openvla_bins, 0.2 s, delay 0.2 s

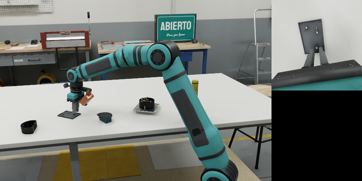R -355 118 1483, -11 93 36, 36 -30 88, 17. Camera 607, -2 -95 -32

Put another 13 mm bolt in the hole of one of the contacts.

130 133 129 128 126 127 63
